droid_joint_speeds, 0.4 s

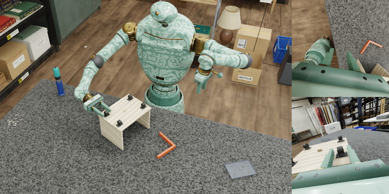R joints 75 30 -57 50 -51 64 -106, 720 -146 947, 37 92 -9, 93 -38 -2, 42. L joints 117 65 -80 112 157 -138 -9, 449 320 1038, 0 -1 -100, 93 -37 0, 42. Torso joints 230. Base. Camera 1742 430 2087, -71 -24 -66, -33 94 2

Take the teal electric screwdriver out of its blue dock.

[0.02, 0.03, 0.00, 0.06, 0.00, -0.03, 0.07, 0.62, 0.00, 0.00, 0.00, 0.00, 0.00, 0.00, 0.00, 0.62, 0.000, 0.000, 0.000, 0.000]
